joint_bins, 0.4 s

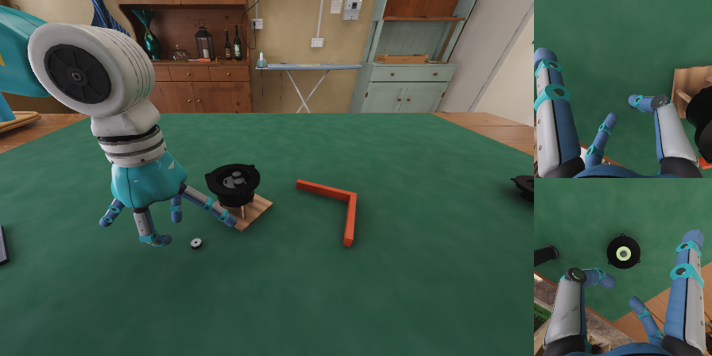R joints 56 86 -56 66 -84 86 -96, 446 -628 190, -1 0 -100, 0 -100 0, 30, tips 0 -22 112, 92 0 112, 0 21 111, -95 0 110. L joints 72 43 -85 112 -106 76 82, 373 134 51, 0 0 -100, 100 -6 0, 26, tips 0 20 123, 96 0 109, 0 -19 123, -96 0 108. Torso joints 435. Base. Head -3 35. Camera 165 -5 285, 82 -5 -58, -6 -100 0

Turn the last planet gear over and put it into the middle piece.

128 128 128 128 128 128 128 59 128 128 128 128 128 128 128 128 128 128 128 128 128 124 129 125 128 129 133 53 128 128 128 128 128 128 128 128 128 128 128 128 128 128 128 128 128 128
